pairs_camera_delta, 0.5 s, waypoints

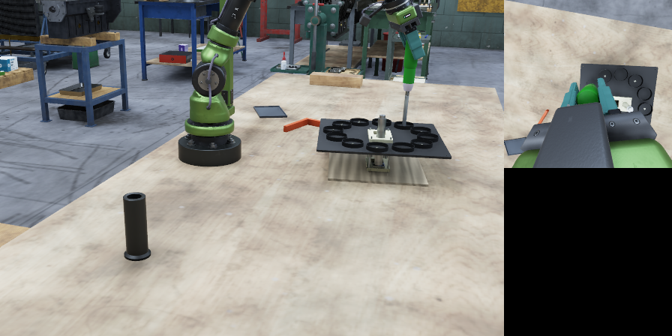R 423 -300 1525, 44 83 35, 9 34 -93, 37. Camera 504, 1 -94 -33

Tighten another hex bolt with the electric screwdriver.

position x=-7 y=-24 z=-4 rotation rx=+0.0 ry=-0.1 rz=+0.0 grip=-10
